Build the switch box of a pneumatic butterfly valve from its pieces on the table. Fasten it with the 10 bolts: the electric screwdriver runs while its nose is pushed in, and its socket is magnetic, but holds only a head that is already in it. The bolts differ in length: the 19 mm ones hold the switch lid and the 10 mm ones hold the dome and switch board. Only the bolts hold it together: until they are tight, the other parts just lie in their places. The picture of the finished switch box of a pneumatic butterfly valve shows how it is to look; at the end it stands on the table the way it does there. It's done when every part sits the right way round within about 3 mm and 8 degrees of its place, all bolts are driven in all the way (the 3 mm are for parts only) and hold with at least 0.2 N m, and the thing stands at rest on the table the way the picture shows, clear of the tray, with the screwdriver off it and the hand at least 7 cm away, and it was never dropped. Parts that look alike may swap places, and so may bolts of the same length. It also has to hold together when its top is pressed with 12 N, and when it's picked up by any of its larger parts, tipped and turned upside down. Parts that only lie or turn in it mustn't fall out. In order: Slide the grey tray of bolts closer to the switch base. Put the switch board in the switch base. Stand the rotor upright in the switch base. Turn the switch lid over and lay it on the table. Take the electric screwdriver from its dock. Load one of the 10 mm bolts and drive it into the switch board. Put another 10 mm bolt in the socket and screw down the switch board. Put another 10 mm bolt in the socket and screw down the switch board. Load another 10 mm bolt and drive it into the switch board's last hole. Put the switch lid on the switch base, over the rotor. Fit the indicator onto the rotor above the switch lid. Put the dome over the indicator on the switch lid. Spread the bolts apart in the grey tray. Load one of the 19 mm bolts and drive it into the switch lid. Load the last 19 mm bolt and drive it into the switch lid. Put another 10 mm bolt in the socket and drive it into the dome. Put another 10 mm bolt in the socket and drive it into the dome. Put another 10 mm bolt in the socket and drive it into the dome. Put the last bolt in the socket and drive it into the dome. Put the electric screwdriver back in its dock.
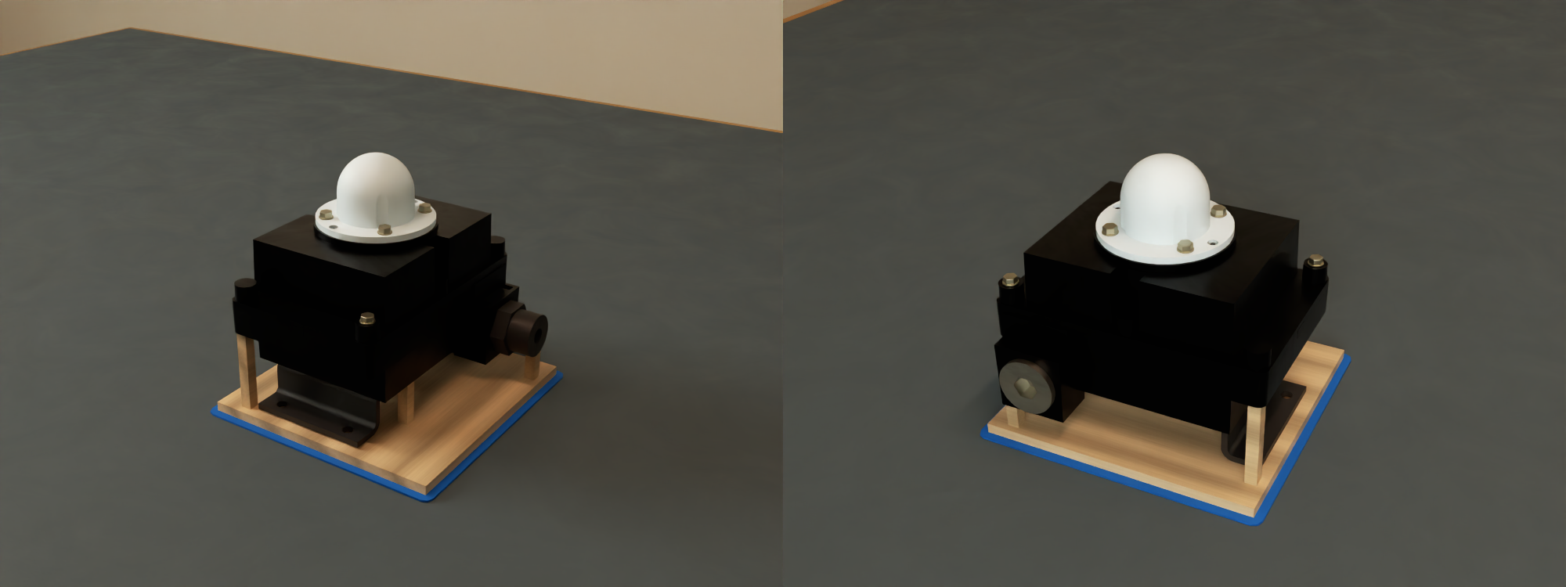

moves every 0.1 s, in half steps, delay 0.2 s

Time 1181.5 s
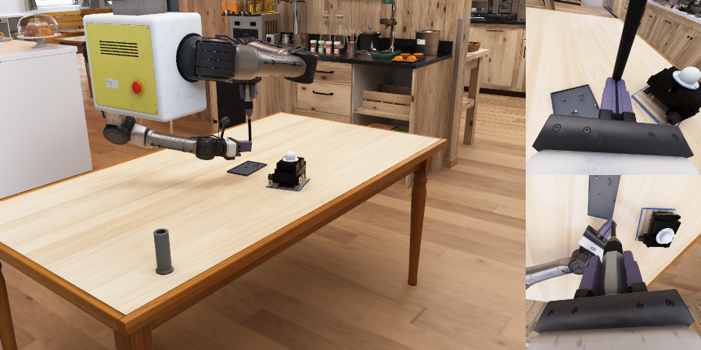C521 R479611758501600498594498467031e525574689 L482658755588510546547497412001e361632742

hold
R500498500 L500496500
hold
hold
hold
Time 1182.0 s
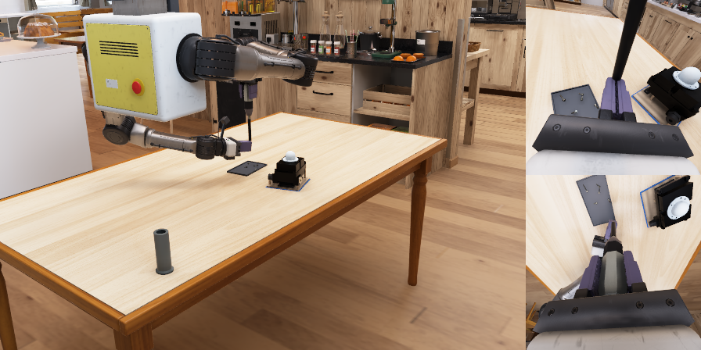C521 R479611758501600498582498443031e524574689 L482658755588510546547497412001e361632742

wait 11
L500500500
hold
R500500502500468500500 L500502498
R500498502500424500500
R500498502500396500500 L500500500
R500498500502388500500
R500498500502404500500
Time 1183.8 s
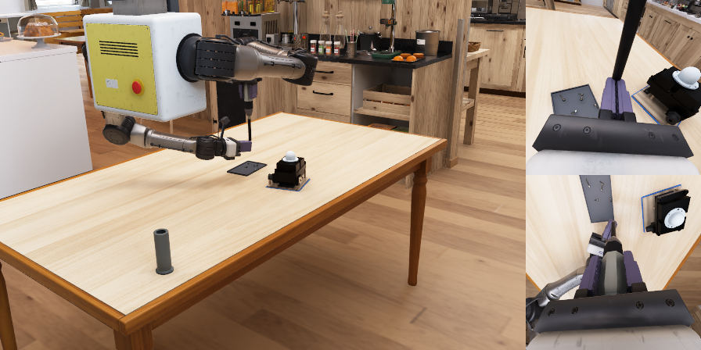C521 R479611758501600498594498465031e524573689 L482658755588510546547497412001e361632742

R500498500502430500500
R500498502500446500500
R500498502500448500500e504480500
R500498502502456500500e510436502
R500496500502474500500e510420502
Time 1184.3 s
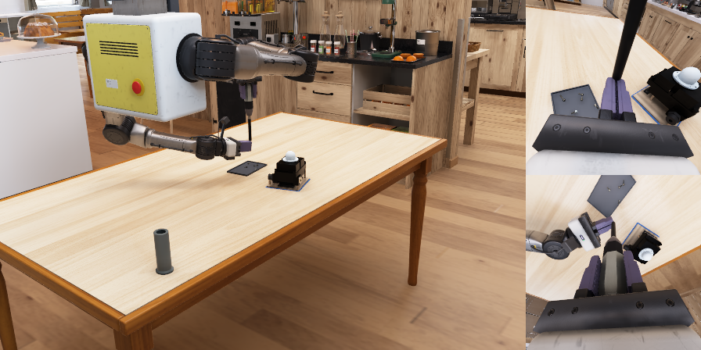C521 R479611756502600499592498538031e525571689 L482658755588510546547497412001e361632742

R502496500e504436502 L502496498
Le502502502
Re500490500
Le500508506
Re500490500
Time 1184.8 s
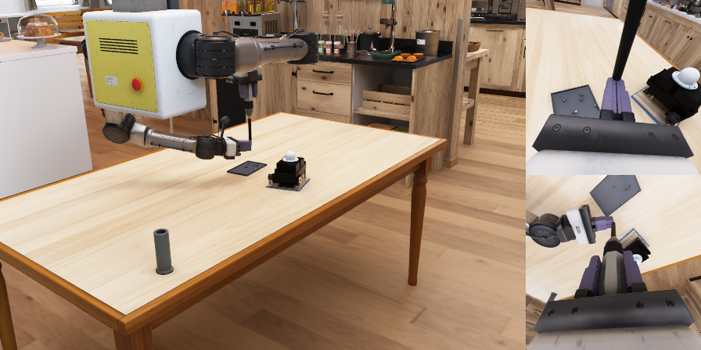C521 R479611756502600500582499557031e527558690 L482658755588510546547497412000e361631741

Le500510504
Re500492500 L500496500
Le500510504
Re500492500
Le500510504
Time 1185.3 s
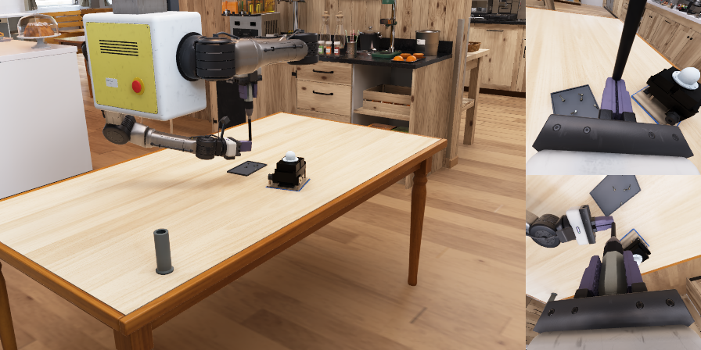C521 R479611756502600500582499557031e527558689 L482658754588510546547497412001e361631742

Re500492500
Le500508504
hold
hold
hold
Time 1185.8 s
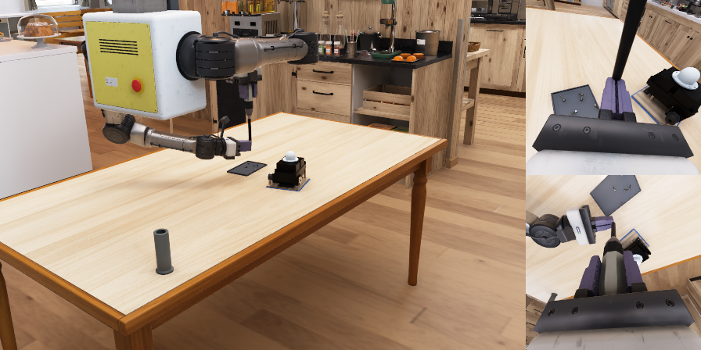C521 R479611756502600500582498557031e527558689 L482657755588510546547497412001e361631742

hold
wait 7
L500500500500500500515
L500500500500500500508
hold
hold
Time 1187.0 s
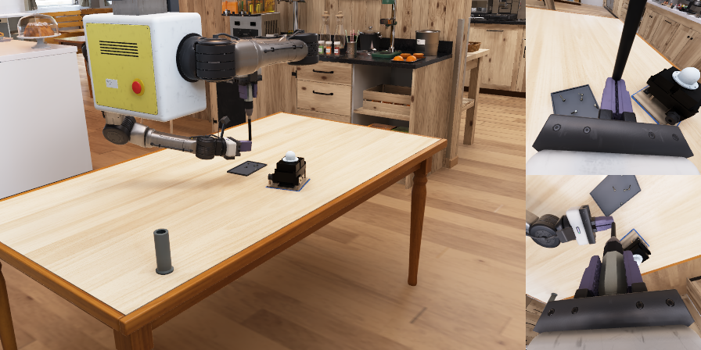C521 R479611756502600500582499557031e527559689 L482658755588510546547497412001e361632742

hold
L496502498
L490506496
L486510496
L484510493
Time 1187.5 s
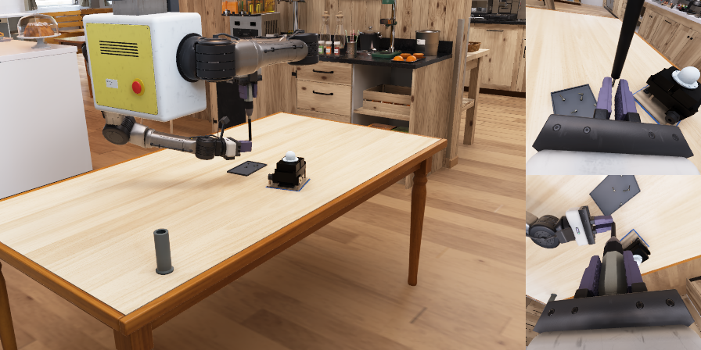C521 R479611756502600500582498556031e527559689 L481658754588510546547497412009e360632742

L488506496
hold
hold
hold
hold
hold
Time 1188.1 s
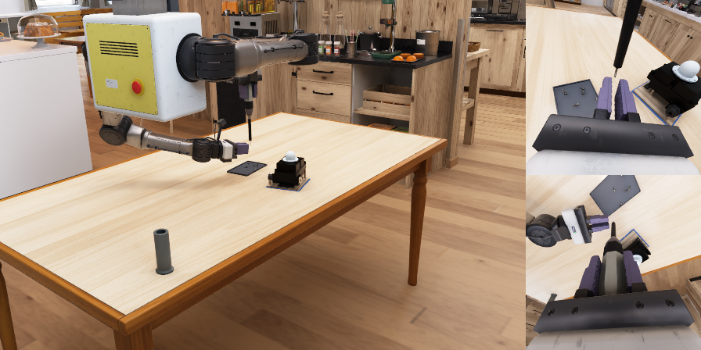C521 R479611756502600500582498556031e527559689 L479660753588510546547497412009e358633741

hold
hold
hold
hold
hold
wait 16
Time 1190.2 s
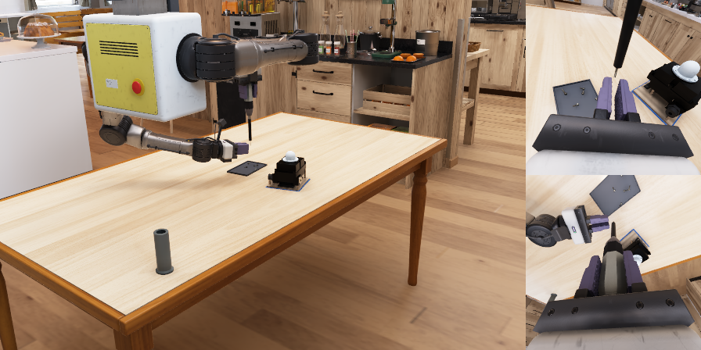C521 R479611756502600500582498557031e527559689 L479660753588510546547497412009e358633741

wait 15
R502498498 L502500502
R508496490500504500500e510490492 L508500512492498500500
R519494477500510500500 L517500525480496497500
R541488457500516500500 L532504549462490493500
R558480440500524500500 L544508571446486490500
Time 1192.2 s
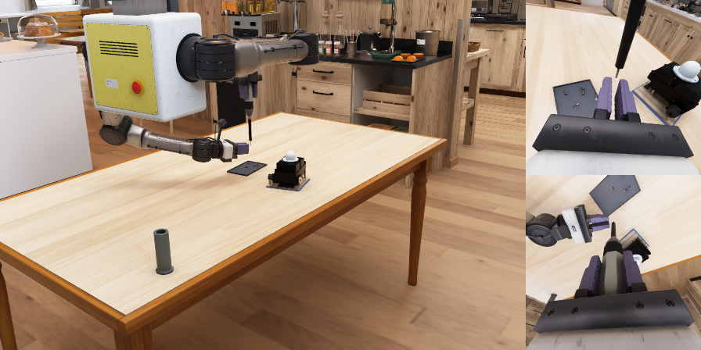C521 R479611755502600500583498556031e527558689 L479660754588511547547496412009e359633741

R572478426498528500500 L551514588432482490500
R575478420498530500500e565484418 L553514592424478488500
R573484418500532500500 L553514592418472487500
R573490416500532500500 L551514588416466487500
R573496416498532500500 L545514581416460487500
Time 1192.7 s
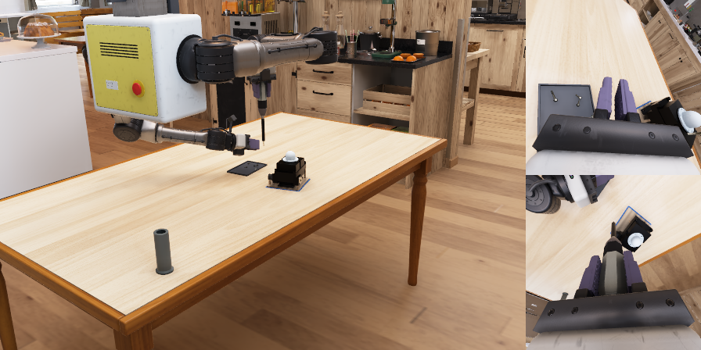C521 R493607740502600500593498538031e541556673 L491662772583528548555453432009e371630746

R575498418498532500500e545494401 L538514577418454487500
R570506422500530500500 L530514569420450487500
R564514430500528500500 L524514559422448490500
R548516445500522500500 L518512549424444490500
R531512465498514500500 L513512540426440490500
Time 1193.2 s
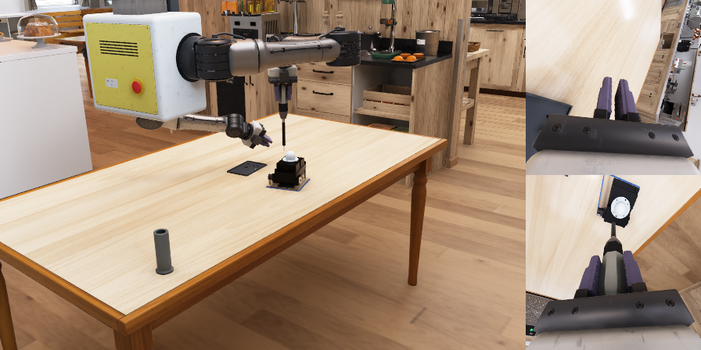C521 R512606720502600499599498510031e554555649 L502664794571553546559419503009e390621753

R515506482 L505514532430434492500
R506500494500502500500 L499514524434432494500
R500498500 L492512514438430496500
L486510506442426496500
L476510499446422498500
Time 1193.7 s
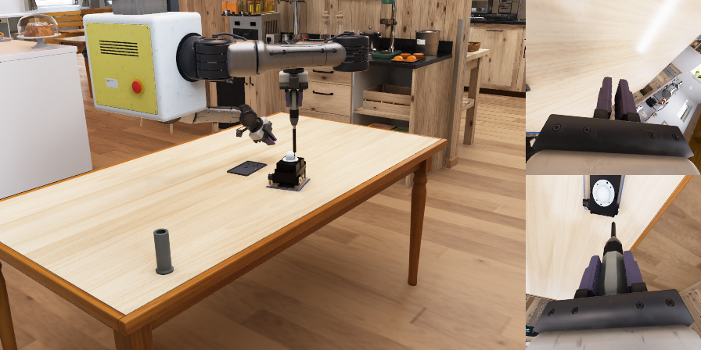C521 R519609711502600499600498499031e557556638 L504668806553576538529442576009e407616750

L470512491450420500500
L465512481454418503500
L459512471458416505500
L451512462462414507500
L445512456466412509500
